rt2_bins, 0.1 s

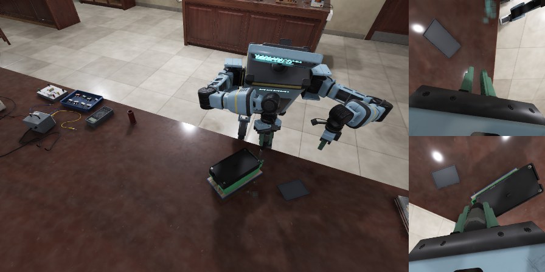R 532 -59 276, 19 8 -98, 38 -92 0, 29. L 462 241 220, 1 0 -100, -87 50 0, 16. Base. Camera 1240 -264 1009, -69 -9 -72, -14 99 1

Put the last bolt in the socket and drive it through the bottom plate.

0 128 128 126 128 128 128 211 128 128 128 128 128 128 217 128 128 128
